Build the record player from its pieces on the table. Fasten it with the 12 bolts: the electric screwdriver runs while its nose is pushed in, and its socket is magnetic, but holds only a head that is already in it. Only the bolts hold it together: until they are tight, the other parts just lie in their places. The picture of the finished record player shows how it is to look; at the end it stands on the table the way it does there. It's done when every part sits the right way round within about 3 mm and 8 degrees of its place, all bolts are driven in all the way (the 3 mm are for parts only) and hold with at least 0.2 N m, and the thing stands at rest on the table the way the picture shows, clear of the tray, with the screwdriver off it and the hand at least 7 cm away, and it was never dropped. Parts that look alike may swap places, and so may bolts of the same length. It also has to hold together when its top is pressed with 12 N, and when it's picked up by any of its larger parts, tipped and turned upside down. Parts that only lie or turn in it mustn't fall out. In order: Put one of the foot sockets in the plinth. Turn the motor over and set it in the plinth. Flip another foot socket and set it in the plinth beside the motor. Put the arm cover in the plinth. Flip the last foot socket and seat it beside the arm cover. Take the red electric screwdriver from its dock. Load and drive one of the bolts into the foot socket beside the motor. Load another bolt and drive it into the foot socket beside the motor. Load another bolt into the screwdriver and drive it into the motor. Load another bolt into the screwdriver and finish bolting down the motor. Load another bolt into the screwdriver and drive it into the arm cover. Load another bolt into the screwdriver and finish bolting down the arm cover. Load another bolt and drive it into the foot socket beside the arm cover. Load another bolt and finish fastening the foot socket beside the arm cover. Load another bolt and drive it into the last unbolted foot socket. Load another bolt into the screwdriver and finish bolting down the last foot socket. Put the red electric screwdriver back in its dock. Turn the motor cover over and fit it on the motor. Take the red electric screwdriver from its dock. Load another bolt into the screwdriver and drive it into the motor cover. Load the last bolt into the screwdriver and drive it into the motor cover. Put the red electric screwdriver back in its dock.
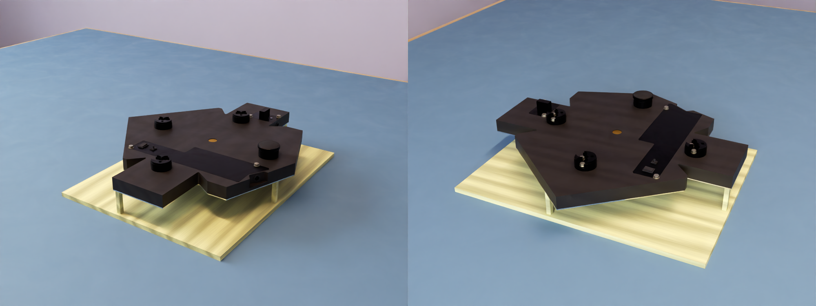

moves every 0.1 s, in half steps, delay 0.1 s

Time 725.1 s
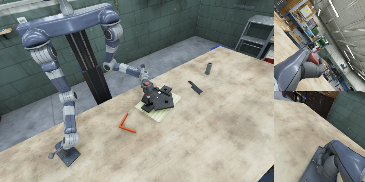C543 R352706334482595476413496550000t517541605i519551608m507545563r490543556l478542551e363645405 L488643402448486416415510552000t536437602i520465572m505466571r491469565l478470563e423641488

hold
hold
hold
Lm500488488
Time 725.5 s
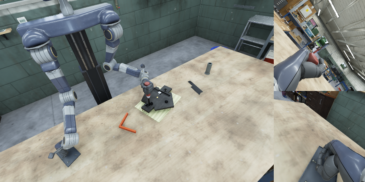C543 R352706334482595476413496550000t517541605i519551608m507545563r490543556l478542551e363645405 L488643402448486416415510552000t536437602i520465572m505466571r491469565l478470563e423641488

hold
hold
hold
Lr498487488
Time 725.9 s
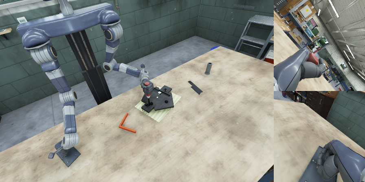C543 R352706334482595476413496550000t517541605i519551608m507545563r490543556l478542551e363645405 L488643402448486416415510552000t536437602i520465572m506466571r491469565l478470563e423641488

hold
hold
hold
hold
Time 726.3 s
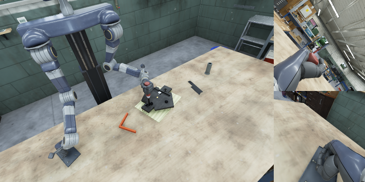C543 R352706334482595476413496550000t517541605i519551608m507545563r490543556l478542551e363645405 L488643402448486416415510552000t536437602i520465572m506466571r491469565l478470563e423641488

hold
hold
Lm500488487
hold
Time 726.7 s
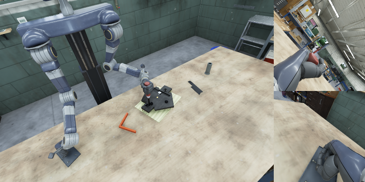C543 R352706334482595476413496550000t517541605i519551608m507545563r490543556l478542551e363645405 L488643402448486416415510552000t536437602i520465572m506466571r491469565l478470563e423641488

hold
hold
hold
hold
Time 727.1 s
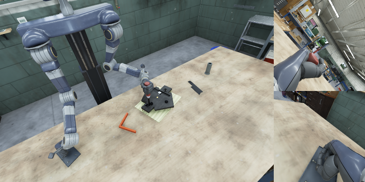C543 R352706334482595476413496550000t517541605i519551608m507545563r490543556l478542551e363645405 L488643402448486416415510552000t536437602i520465572m506466571r491469565l478470563e423641488

hold
hold
hold
hold
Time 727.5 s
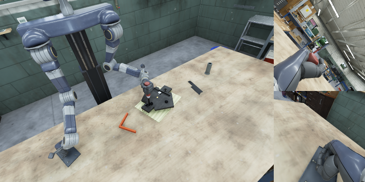C543 R352706334482595476413496550000t517541605i519551608m507545563r490543556l478542551e363645405 L488643402448486416415510552000t536437602i520465572m506466571r491469565l478470563e423641488

Lr499487488
hold
hold
hold
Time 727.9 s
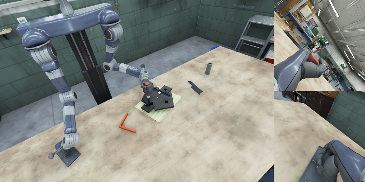C543 R352706334482595476413496550000t517541605i519551608m507545563r490543556l478542551e363645405 L488643402448486416415510552000t536437602i520465572m506466571r491469565l478470563e423641488

hold
hold
hold
hold
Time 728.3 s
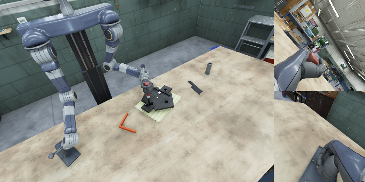C543 R352706334482595476413496550000t517541605i519551608m507545563r490543556l478542551e363645405 L488643402448486416415510552000t536437602i520465572m506466571r491469565l478470563e423641488

hold
hold
hold
hold
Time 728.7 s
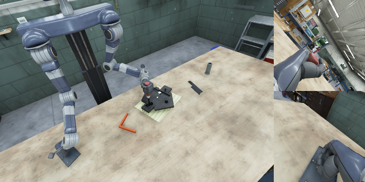C543 R352706334482595476413496550000t517541605i519551608m507545563r490543556l478542551e363645405 L488643402448486416415510552000t536437602i520465572m506466571r491469565l478470563e423641488

hold
hold
hold
hold
